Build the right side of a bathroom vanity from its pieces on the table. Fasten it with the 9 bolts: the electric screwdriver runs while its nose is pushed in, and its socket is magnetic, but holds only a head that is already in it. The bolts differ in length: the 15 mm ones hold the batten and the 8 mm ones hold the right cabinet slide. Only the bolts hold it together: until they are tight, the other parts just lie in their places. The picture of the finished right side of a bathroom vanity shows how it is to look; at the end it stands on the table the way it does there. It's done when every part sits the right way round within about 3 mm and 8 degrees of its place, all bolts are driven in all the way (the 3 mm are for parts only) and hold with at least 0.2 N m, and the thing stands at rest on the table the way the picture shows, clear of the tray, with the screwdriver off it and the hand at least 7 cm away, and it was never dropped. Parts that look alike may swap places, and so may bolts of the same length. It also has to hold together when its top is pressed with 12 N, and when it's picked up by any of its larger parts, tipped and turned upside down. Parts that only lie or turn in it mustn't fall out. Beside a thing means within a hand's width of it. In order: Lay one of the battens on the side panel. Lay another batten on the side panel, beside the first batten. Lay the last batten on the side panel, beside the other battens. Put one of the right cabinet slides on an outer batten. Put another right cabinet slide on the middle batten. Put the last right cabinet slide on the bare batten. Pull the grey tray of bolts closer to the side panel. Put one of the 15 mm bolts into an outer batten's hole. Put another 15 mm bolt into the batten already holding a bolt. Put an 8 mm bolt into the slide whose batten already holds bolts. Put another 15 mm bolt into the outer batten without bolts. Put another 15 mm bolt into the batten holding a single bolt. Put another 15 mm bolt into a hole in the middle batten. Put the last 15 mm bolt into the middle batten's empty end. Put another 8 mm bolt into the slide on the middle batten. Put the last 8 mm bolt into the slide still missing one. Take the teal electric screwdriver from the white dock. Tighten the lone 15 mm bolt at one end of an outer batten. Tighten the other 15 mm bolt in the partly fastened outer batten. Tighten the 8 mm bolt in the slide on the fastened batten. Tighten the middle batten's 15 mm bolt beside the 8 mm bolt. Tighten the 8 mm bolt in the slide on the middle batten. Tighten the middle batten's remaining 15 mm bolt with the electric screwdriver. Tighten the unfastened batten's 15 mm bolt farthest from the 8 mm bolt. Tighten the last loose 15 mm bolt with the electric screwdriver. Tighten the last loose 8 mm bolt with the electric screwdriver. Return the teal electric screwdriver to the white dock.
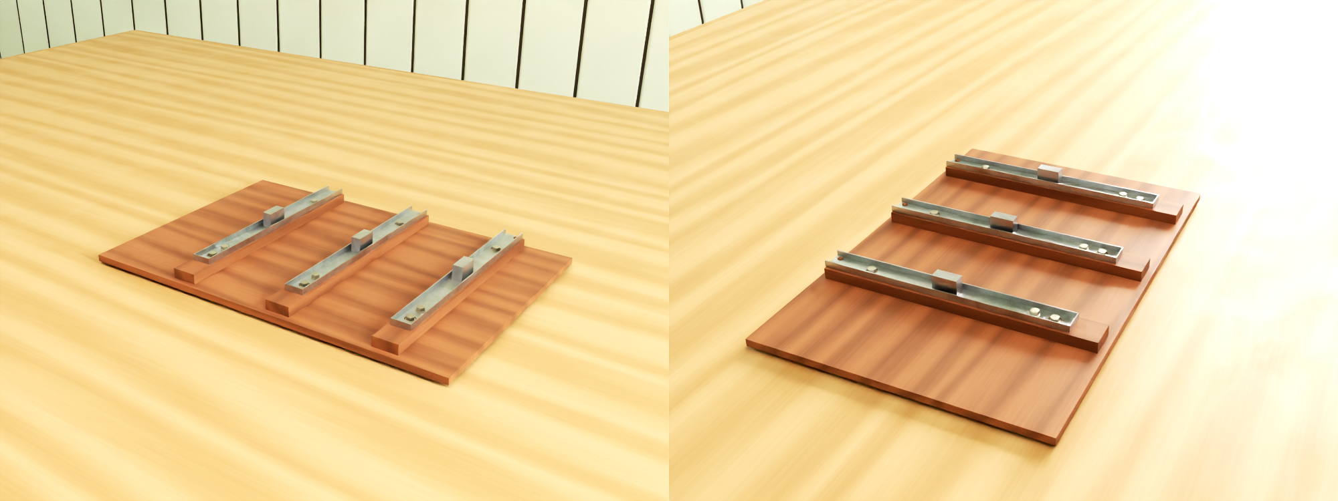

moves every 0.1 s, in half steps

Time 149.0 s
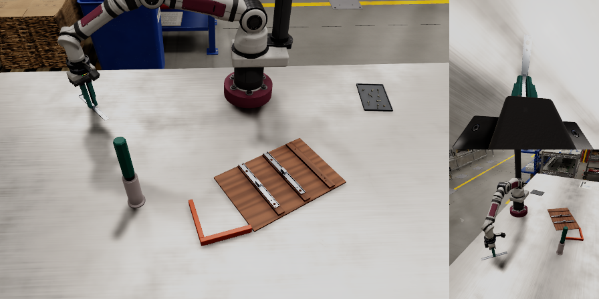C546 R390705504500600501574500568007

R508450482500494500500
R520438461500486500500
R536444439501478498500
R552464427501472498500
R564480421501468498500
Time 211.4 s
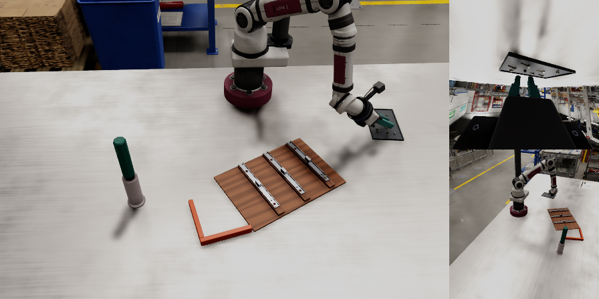C546 R634701474577558526469499595016

hold
hold
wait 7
R502506501
R503516503500498500500
R505522504
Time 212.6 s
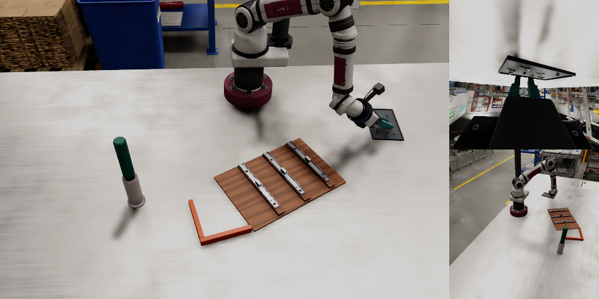C546 R635703474577558527468499595016

R504520502
R500514500
hold
R497506501499500502500
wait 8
R502504501
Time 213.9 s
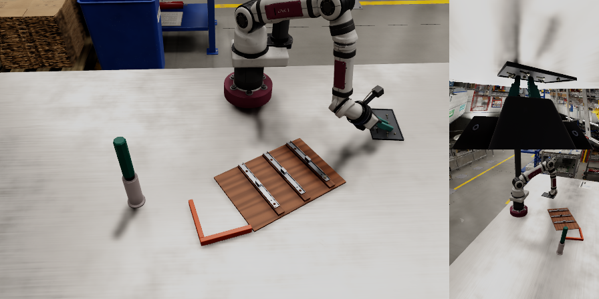C546 R635705474577558527468499595016

R502502501499500502485
hold
hold
hold
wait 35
R499500502
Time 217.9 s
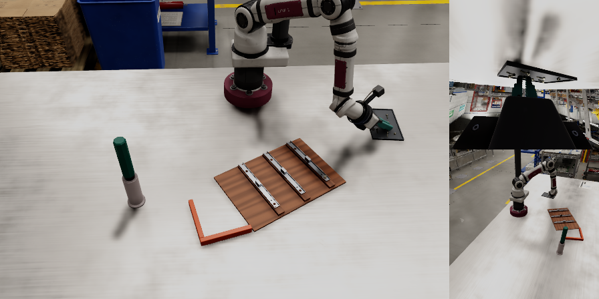C546 R635705474577558527468500595007

R497486503501498503500
R492468508503496503500
R476460529510488513500
R452466553515480524500
R426486563517474536500
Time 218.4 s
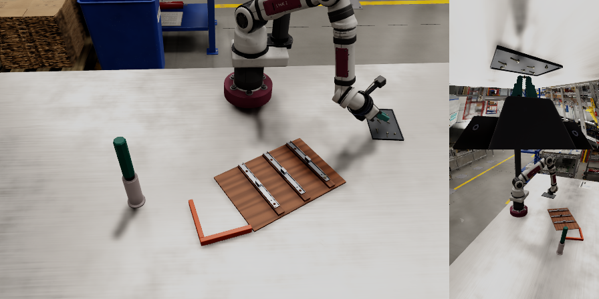C546 R632699478571562533463494593006

R404504562516470542500
R390514550512470547500
R383516537506472551500
R380514519496476553500
R379512501490478552500
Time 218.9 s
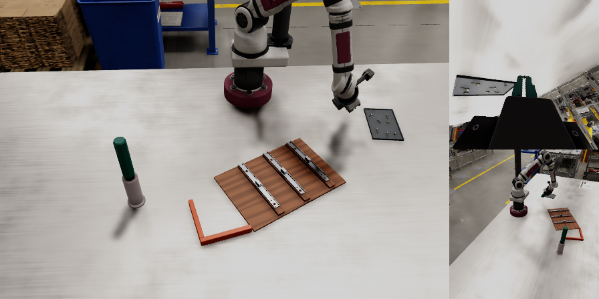C546 R603700491530580551451467581006

R383510483484480552500
R388508467479482552500
R394504448472484549500
R403498433464486545500
R413490420460488541500
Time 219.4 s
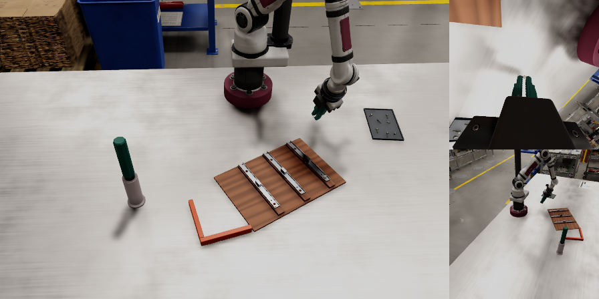C546 R575701482488593535454463581006

R421482412456488535500
R433478404452488529500
R446474399449488526500
R461480401450490519500
R475488410452490514500
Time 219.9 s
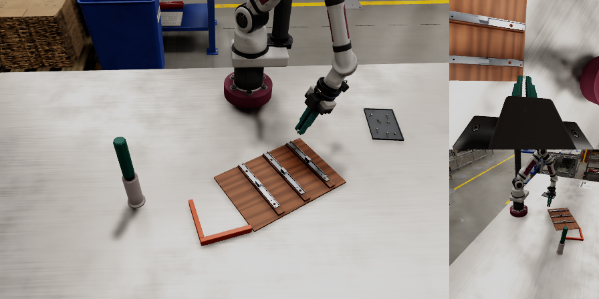C546 R559695458465594496453486587006

R488506438464492506500
R498520466479494502500
R501518487491496500500
R502508496
hold
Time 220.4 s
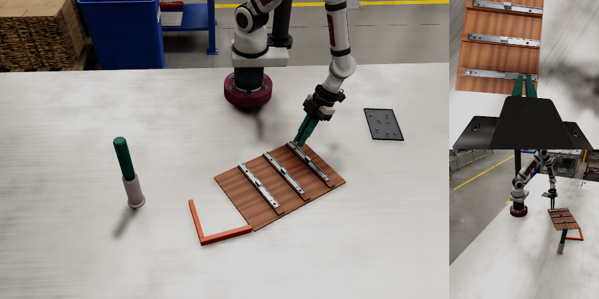C546 R558698449463590478449500586006

hold
hold
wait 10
R500504500
R498510499
R498512499
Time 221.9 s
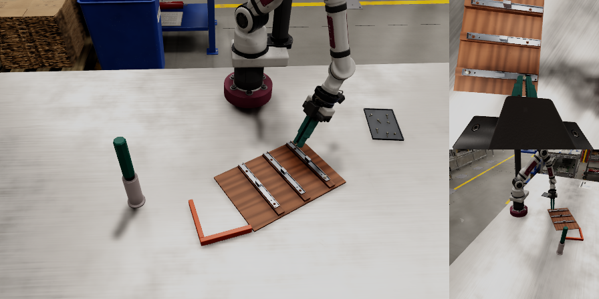C546 R557699449463590478450500586006

R498510499
R500506500
R500506500
hold
hold
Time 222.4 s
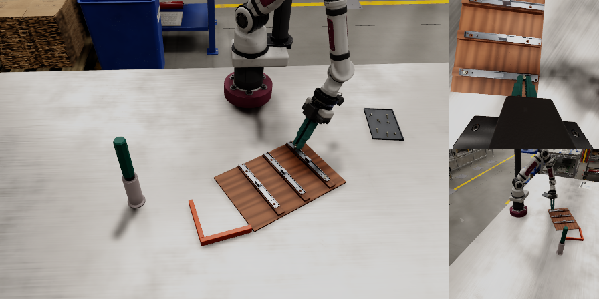C546 R557701449463590478450500586006

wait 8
R499502502
hold
hold
hold
hold
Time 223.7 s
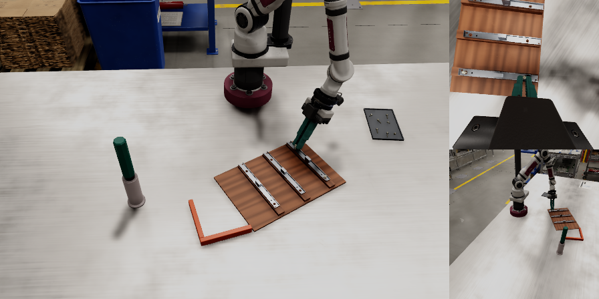C546 R557701449463590478449500586006

hold
hold
hold
hold
hold
hold
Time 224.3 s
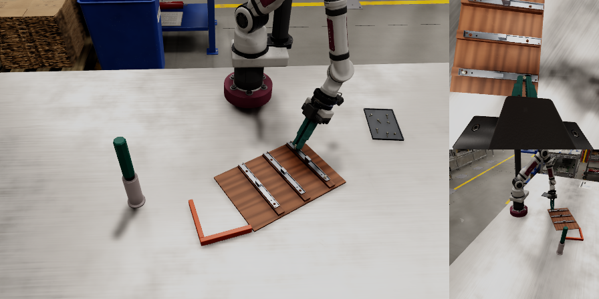C546 R557701449463590478449500586006

R500500500500500500514
R500500500500500500504
hold
R500498500
hold
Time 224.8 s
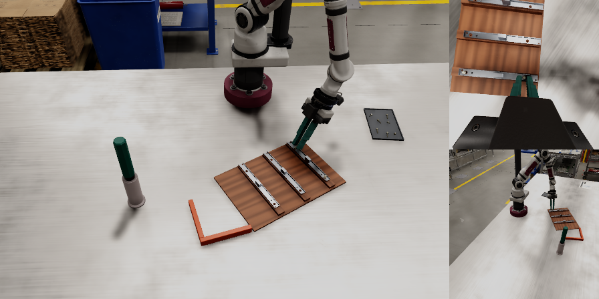C546 R557701449463590478449500586010

hold
hold
hold
hold
hold
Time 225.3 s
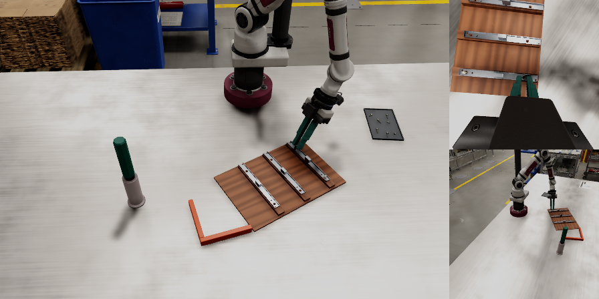C546 R557701449463590478449500586010

hold
hold
hold
hold
hold
